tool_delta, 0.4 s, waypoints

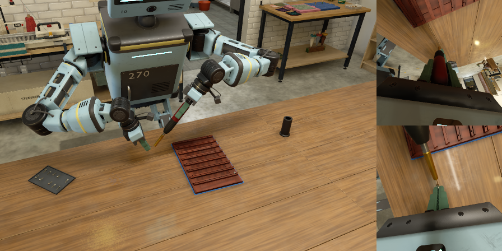R -159 774 965, 39 92 11, 29 0 -96, 2. L -28 640 1005, -59 79 -17, -14 -31 -94, 30. Base. Camera 1604, 1 57 82, 100 -1 0

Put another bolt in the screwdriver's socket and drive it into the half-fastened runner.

R513499509500500500499 L500500499500500500470 B500500500
